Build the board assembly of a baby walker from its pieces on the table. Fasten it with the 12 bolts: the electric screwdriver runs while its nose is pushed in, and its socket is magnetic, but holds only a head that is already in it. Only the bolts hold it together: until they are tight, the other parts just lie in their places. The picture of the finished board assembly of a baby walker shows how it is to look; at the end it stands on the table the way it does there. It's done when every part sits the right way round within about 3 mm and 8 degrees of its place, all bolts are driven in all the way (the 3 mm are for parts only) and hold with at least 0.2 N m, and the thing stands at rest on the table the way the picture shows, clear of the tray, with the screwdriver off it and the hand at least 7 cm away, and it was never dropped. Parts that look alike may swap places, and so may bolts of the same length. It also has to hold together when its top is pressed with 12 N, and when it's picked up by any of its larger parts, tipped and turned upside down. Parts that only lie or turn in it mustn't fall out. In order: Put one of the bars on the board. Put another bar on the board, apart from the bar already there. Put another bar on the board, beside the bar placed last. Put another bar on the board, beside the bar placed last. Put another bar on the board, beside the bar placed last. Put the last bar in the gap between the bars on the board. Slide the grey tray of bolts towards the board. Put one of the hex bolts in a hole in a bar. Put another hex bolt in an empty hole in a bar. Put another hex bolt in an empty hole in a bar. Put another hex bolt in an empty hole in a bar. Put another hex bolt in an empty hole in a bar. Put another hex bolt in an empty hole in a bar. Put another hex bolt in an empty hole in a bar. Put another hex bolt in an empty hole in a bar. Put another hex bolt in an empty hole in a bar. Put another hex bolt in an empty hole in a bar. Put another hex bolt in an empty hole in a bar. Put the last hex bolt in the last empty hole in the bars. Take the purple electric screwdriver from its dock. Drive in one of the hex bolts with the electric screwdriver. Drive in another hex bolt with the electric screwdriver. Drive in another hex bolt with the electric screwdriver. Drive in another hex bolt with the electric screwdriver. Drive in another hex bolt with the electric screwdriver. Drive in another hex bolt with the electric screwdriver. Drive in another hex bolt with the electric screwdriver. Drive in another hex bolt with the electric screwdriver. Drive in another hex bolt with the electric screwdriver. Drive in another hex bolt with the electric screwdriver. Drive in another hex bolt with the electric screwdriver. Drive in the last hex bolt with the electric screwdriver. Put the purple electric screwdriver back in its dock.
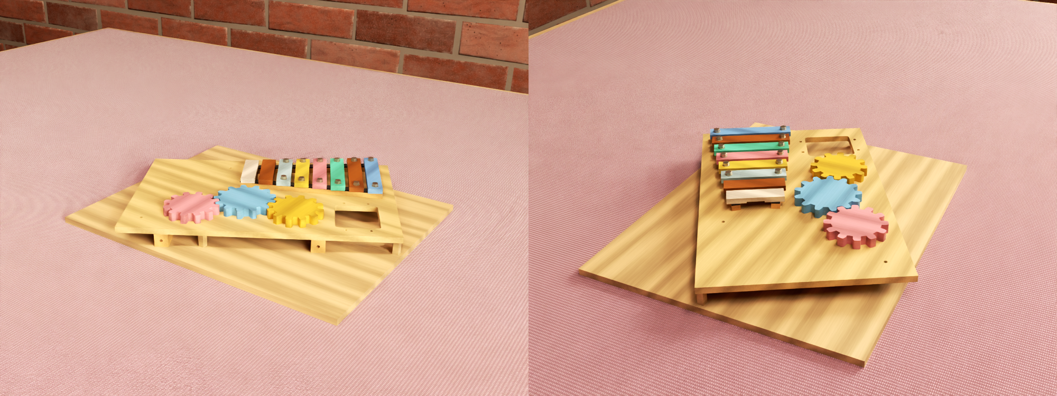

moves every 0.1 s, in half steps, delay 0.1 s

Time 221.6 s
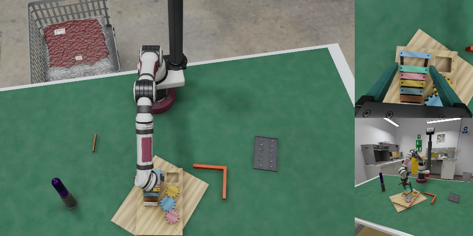C560 R471865397501592539600500499073

R500508500
hold
hold
hold
hold
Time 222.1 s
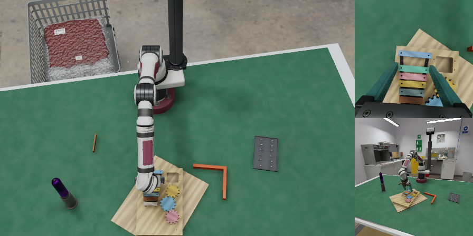C560 R471866398500591541600501499073

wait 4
R500504500
R500508500
hold
R500500500500500500514
hold
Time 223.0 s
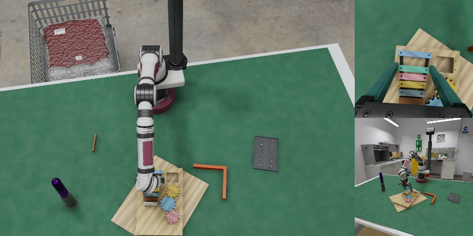C560 R471867398500591541600501499073

hold
hold
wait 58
R500492500
R498480501
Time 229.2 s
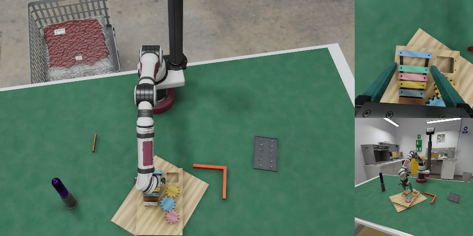C560 R471867398500591541600501499080

R487470509503510498500
R469466523505524494500
R452468536508536491500
R439476542510544490500
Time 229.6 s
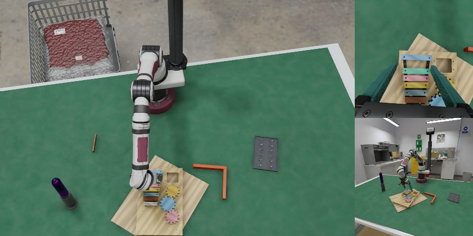C560 R468861400506591542599498490080

R436484547512550489500
R434490549512550489500
R432496550513550491500
R432498550514550489500
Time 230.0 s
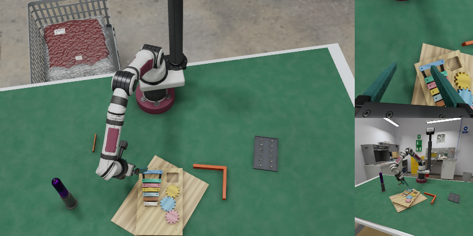C560 R454857409529586542589492456080

R434502549513548488500
R434504549512548489500
R432506550513550491500
R434508549513550491500
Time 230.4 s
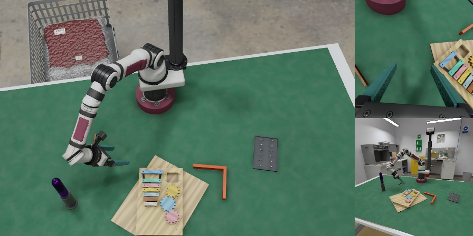C560 R439857420551579534566490425080

R433510547512550489500
R434514546512548489500
R434520546512548489500
R433524547512550489500
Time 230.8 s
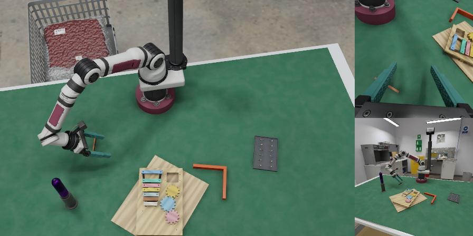C560 R425859430568571518533493406080

R441528541511544492500
R453534534508534494500
R469534523505522496500
R487530509
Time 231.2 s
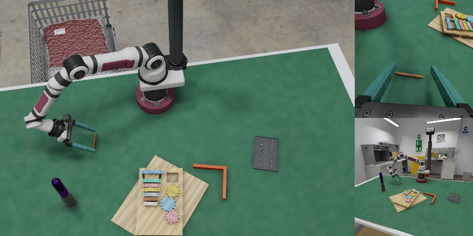C560 R412865439576565499500498400080

R497520502501502502500
hold
R500502500
hold
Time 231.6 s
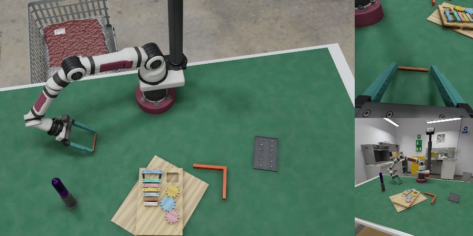C560 R410869440577564496496500400080

hold
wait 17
R500502500500500503500
R500502500501500504500
hold
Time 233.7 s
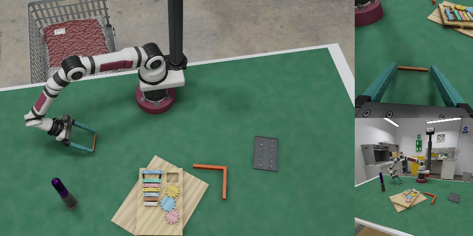C560 R410870440576565496496499400080

hold
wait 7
R500500500499500498500
R500502500
R500506500
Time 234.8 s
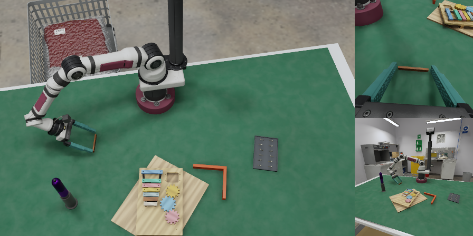C560 R410870440576565496496499400080

R500508500
R500510500
R500510500
R500510500
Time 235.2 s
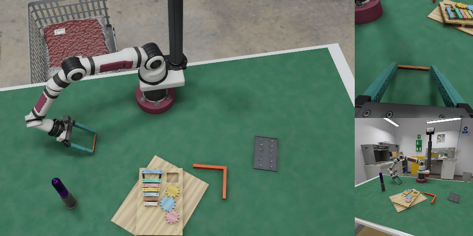C560 R410872440576565496496499400080

R500510500
R500508500
R500506500500500500460
R500504500500500500460
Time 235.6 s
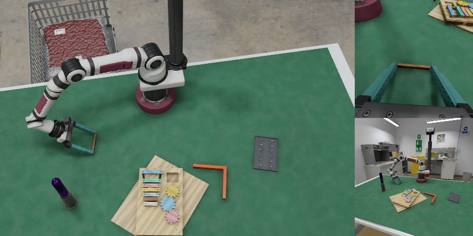C560 R410874440576565496496499400080

R500500500500500500460
R500500500500500500460
R500500500500500500490
R500500500500500500490
R500500500500500500490
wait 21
R500498500
R502486499
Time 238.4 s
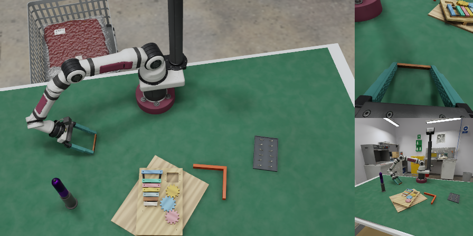C560 R410874440576565497496499400078

R502472496501502502500
R517464485510510510500
R533462473521520519500
R544466465529526526500
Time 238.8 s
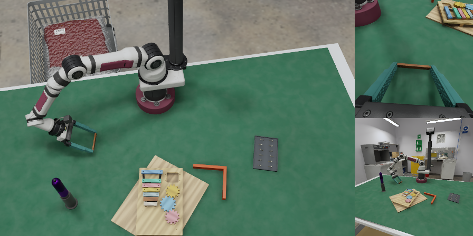C560 R412869438573568496492502400078

R549470459531530529500
R552476456533532531500
R555482457534534532500
R554486458534534532500
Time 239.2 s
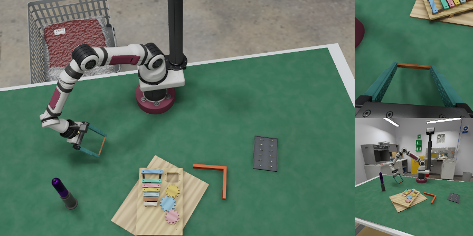C560 R422863430556583499469521407078

R555488460531532532500
R555490460531532532500
R554490462533532531500
R554490462533534531500
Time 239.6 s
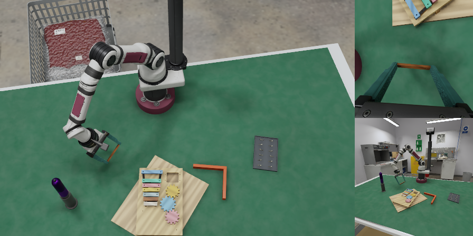C560 R434860421535593510441531425078

R557492463533534531500
R558494464533532531500
R557496466531532532500
R557498466532534533500
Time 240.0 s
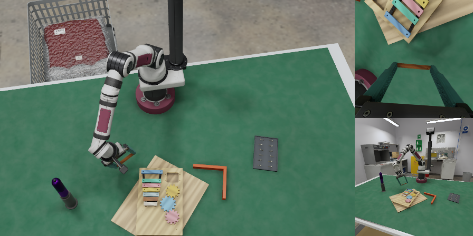C560 R447858413518594528418530451078

R558500464534534532500
R559504466533532531500
R559506469531532532500
R556514471529530529500
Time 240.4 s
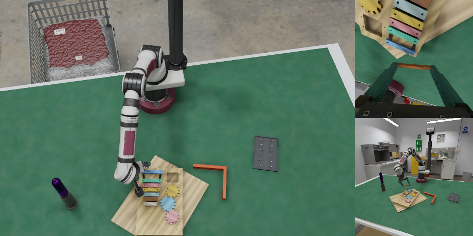C560 R460858406505587549404517480078

R551524475526528525500
R534530485516518515500
R515532494506508505500
R503520498
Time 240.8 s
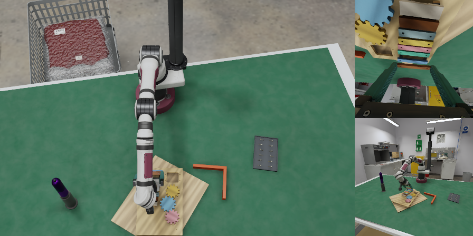C560 R470862401500576565400500500078

R499508498
hold
hold
hold
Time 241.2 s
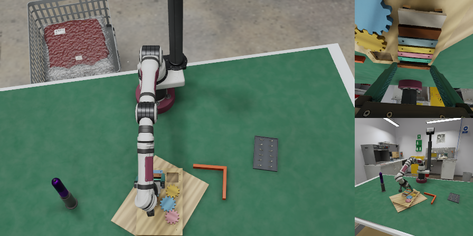C560 R470865400501576565400500501078

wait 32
R500504500
R500510500500498500500
R500510500
hold
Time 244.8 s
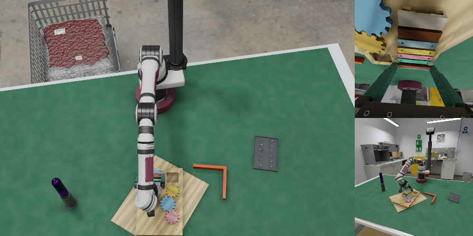C560 R470866401500576565400500500078

hold
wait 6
R502500499
R502500499501500502500
R500504500
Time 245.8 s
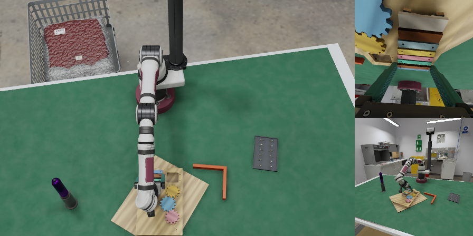C560 R471867400500576565400500500078

R500508500
hold
R500502500500500500514
hold
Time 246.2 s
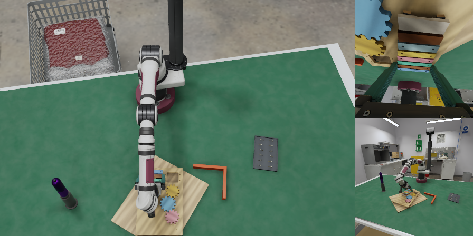C560 R471867400500576565400499500078

hold
hold
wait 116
R502488499
R504474499499498498465
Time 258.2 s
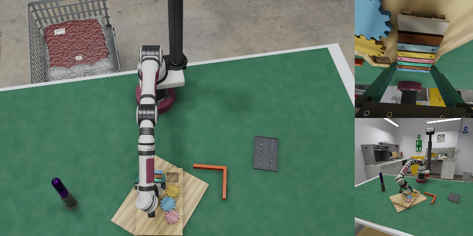C560 R471868400500576565400499500080

R524470502495492496500
R552472504491484492500
R574478505489478488500
R584486506485474486500
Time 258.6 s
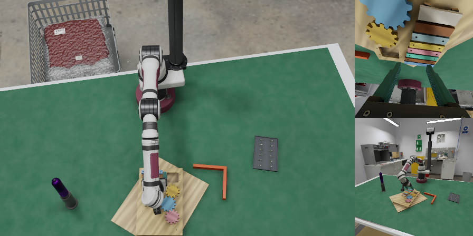C560 R477862401498578562400503493052

R592492507484472485500
R595496507484472485500
R595498507484474485500
R596498509483474483500
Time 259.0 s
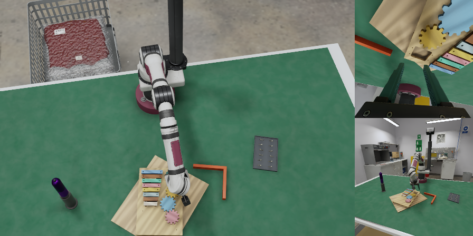C560 R496860402494585552405510472045

R597500510483472483500
R597502513484472485500
R598504515485474483500
R599506514484474482500
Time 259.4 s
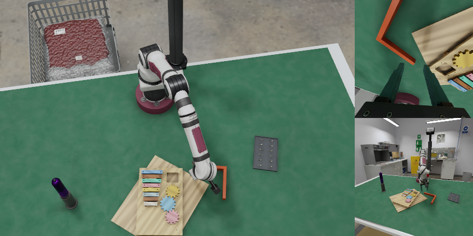C560 R517860405494592539414515451045

R599506514483472483500
R599506516483472483500
R600508518483472483500
R601510520483472483500
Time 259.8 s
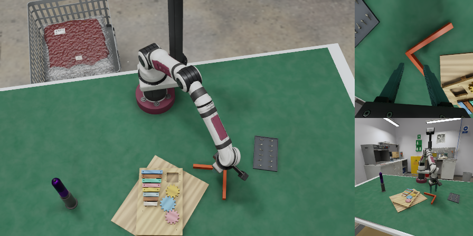C560 R539861408497596526428517432045

R601510520483472483500
R601510522484472482500
R602512524484472482500
R601514525483472483500
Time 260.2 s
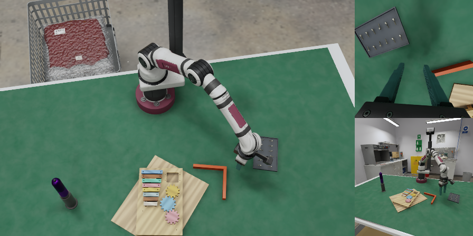C560 R560863413504599514447514417045

R599516526483472483500
R600518528483472483500
R600520531484472482500
R596522529484474482500
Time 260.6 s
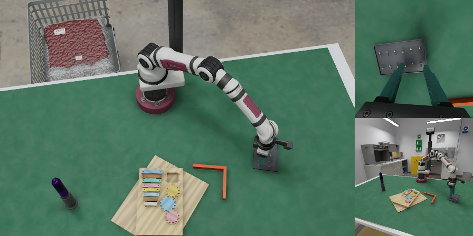C560 R582866419513599504467508406045

R579524523487478485500
R559528519490484490500
R536528511494490492500
R515524504
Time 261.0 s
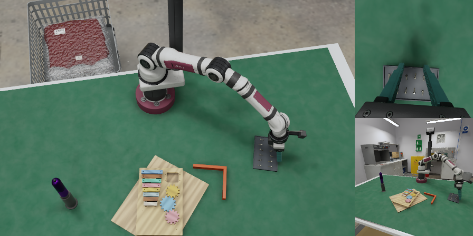C560 R599871425521598497483501401045

R500516500
R493508500
R490502500
R490500500
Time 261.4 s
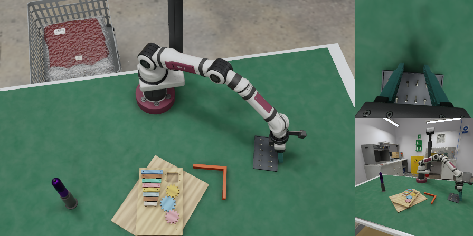C560 R600875425524597496485500401045

R488500501
R487502502
R482504503
R480506503
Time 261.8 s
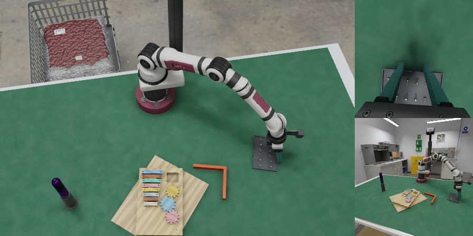C560 R598875426525597496485500401045

R475506503
R471508504
R469506505
R471506504
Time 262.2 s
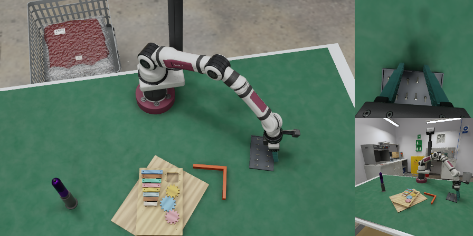C560 R595875426525597496485500401045

R471506504
R470506507
R470506507
R471506504
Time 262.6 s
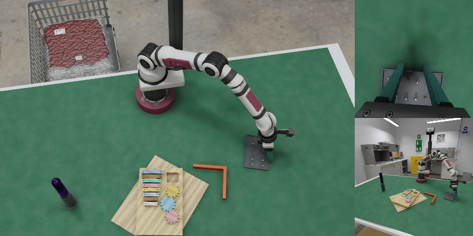C560 R590875427525597496485499401045

R471506504
R471506504
R478506504
hold
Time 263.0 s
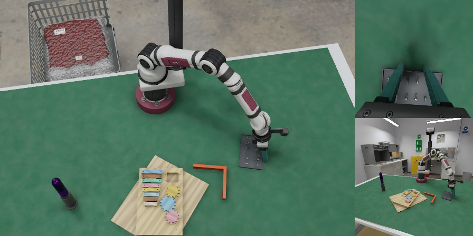C560 R585875427525597496485499401045

hold
hold
hold
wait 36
R497498502
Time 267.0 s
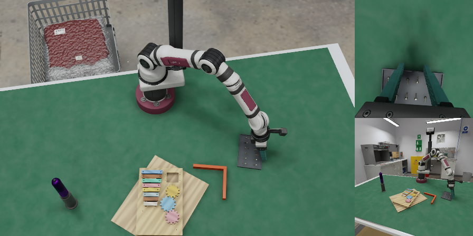C560 R584875428525597496485500401045

R501488502501500504465
R496476495502498509500
R479470488501494519500
R454474482503490530500
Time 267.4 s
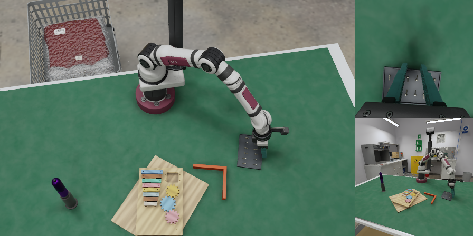C560 R583871427520598497486500401024

R432484475503490538500
R428498476503490538500
R439508481502490533500
R459516488502494523500
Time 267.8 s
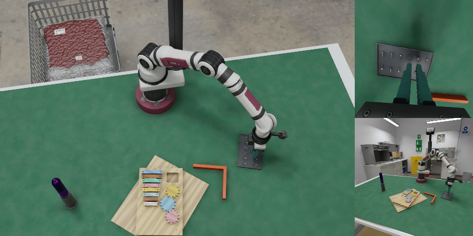C560 R569869423495600500494499400010

R481520494501498512500
R494516499
hold
hold
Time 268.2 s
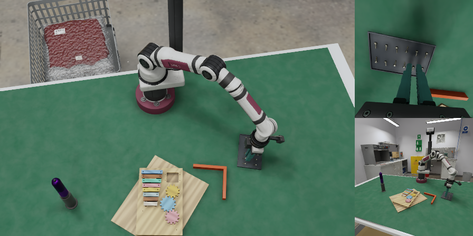C560 R566872422488599500496500400010

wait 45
R498504501
R498508501
R500510500
R502512499
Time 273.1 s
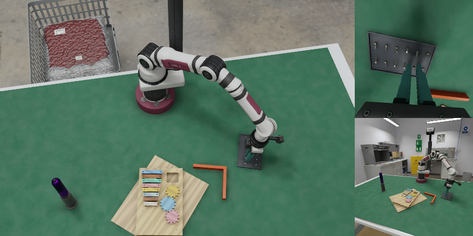C560 R565873422488599500496500400010

R500510500
R500508500
hold
hold
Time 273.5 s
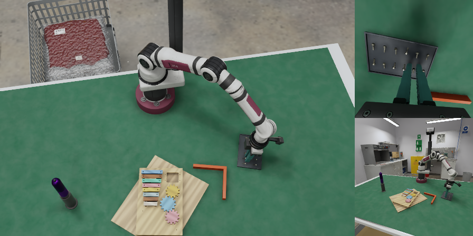C560 R566875422488599500496500400010

hold
hold
hold
R500504500498500501490
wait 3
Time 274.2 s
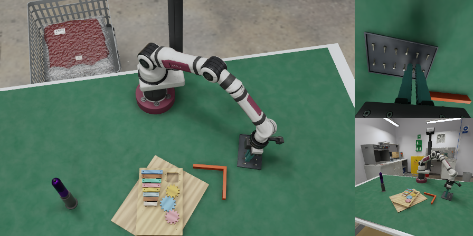C560 R566875422487599500496499400006

hold
hold
hold
hold
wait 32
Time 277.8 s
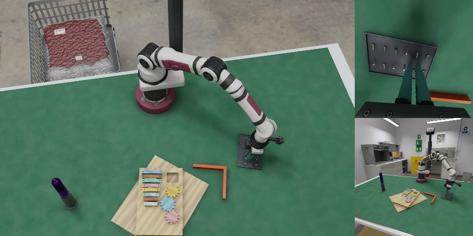C560 R566875422487599500496499400006

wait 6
R499498498
R498484497500498500500
R488470494501488504500
R471466487501470514500
R455466479501456522500
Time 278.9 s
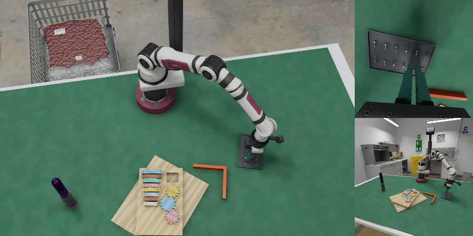C560 R564872421486599499500499400006

R448472476502452523500
R445478476503450525500
R445482476507448527500
R445484476509450528500
